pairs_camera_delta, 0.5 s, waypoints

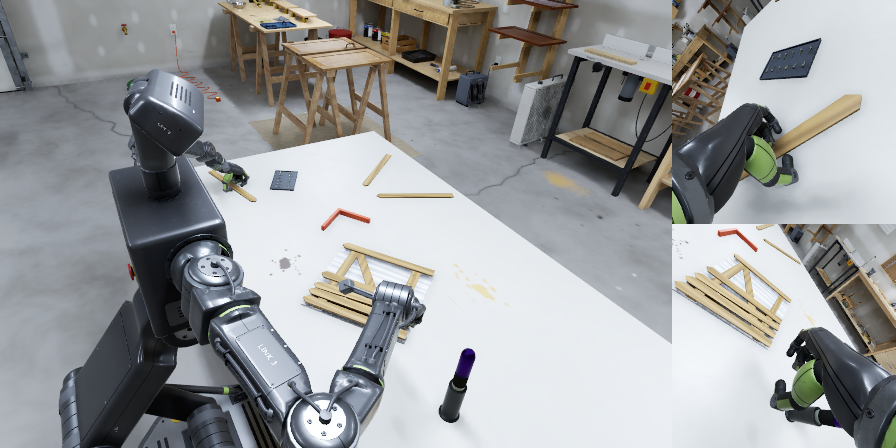R 128 237 989, -4 81 59, 44 -51 74, 25, tips 16 19 106, 16 75 107, 6 44 74, -10 40 66, -22 40 59. L -396 -137 1767, -3 81 59, -71 39 -59, 23, tips 17 -21 106, 17 -73 107, 6 -43 74, -10 -40 66, -21 -39 60. Base. Camera 942, 4 -81 -59

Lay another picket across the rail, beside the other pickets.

R: position x=+0 y=+0 z=+0 rotation rx=+0.1 ry=+0.0 rz=+0.1 grip=-1 thumb thumb_x=+0 thumb_y=+0 thumb_z=+0 index index_x=-1 index_y=+0 index_z=+0 middle middle_x=+0 middle_y=+0 middle_z=+0 ring ring_x=+0 ring_y=+0 ring_z=+0 little little_x=+0 little_y=+0 little_z=+0 | L: position x=+0 y=+1 z=+0 rotation rx=-0.1 ry=+0.0 rz=+0.1 grip=-12 thumb thumb_x=+0 thumb_y=-9 thumb_z=-2 index index_x=+1 index_y=+7 index_z=-1 middle middle_x=+0 middle_y=+0 middle_z=-4 ring ring_x=+0 ring_y=+0 ring_z=-5 little little_x=+1 little_y=+0 little_z=-4 | base forward=+0 left=+0 turn_left=+0.0
